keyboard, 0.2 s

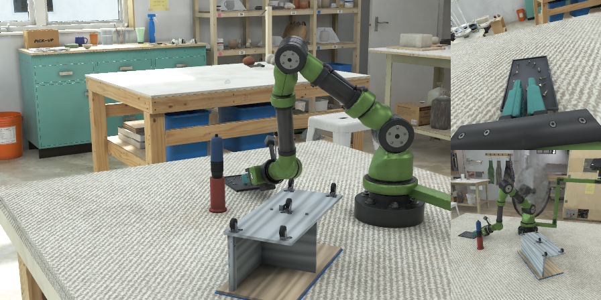R 59 511 1797, -44 36 82, 88 0 47, 12. Camera 540, 0 23 97, 100 2 0

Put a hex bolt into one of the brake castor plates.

> a3 f4 w4
